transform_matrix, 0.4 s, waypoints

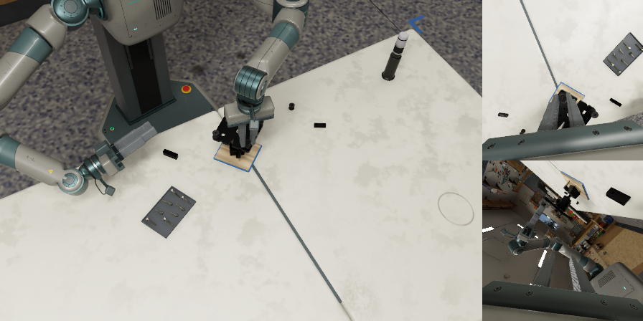R 503 -236 955, 0 98 18, -86 8 -50, 36. L 681 -17 921, -1 0 -100, -36 -93 1, 19. Base. Camera 1322 -527 2128, -42 32 -85, 59 81 1
right matrix: 0.503 -0.864 -0.004 0.503 0.154 0.084 0.985 -0.236 -0.850 -0.496 0.175 0.955; gripper: 0.036
left matrix: 0.935 -0.355 -0.008 0.681 -0.355 -0.935 -0.005 -0.017 -0.005 0.007 -1.000 0.921; gripper: 0.019
base: 0.000 0.000 0.000

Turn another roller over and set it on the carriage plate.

right matrix: 0.503 -0.864 -0.004 0.503 0.153 0.084 0.985 -0.236 -0.851 -0.496 0.175 0.955
left matrix: 0.935 -0.355 -0.004 0.682 -0.355 -0.935 0.003 -0.015 -0.004 -0.002 -1.000 0.909; gripper: 0.008
